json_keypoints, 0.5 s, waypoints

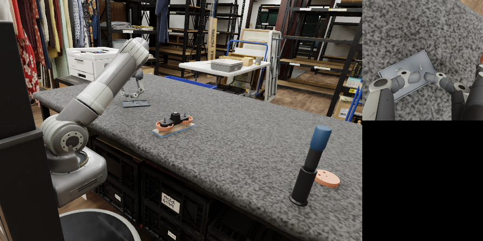R 547 246 43, -37 -13 -92, -48 88 7, 5, tips 0 -16 158, 30 124 157, 0 13 160, -30 124 157. Base. Camera -236 -680 427, 75 53 -40, 60 -80 7
{"arm": {"points": [590.8, 260.9, 153.7, 552.6, 234.7, 42.3, 540.4, 257.0, 44.1], "thumb": [0.0, -15.9, 157.8], "index": [30.3, 124.3, 157.1], "middle": [0.0, 12.9, 160.3], "ring": [-30.3, 124.4, 156.8]}, "base": [0.0, 0.0, 0.000]}

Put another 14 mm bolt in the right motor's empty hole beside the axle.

{"arm": {"points": [588.2, 274.5, 144.9, 556.6, 237.5, 34.5, 539.6, 256.7, 35.9], "thumb": [0.0, -16.1, 157.9], "index": [30.3, 125.1, 157.3], "middle": [0.0, 13.0, 160.5], "ring": [-30.3, 124.8, 156.5]}}
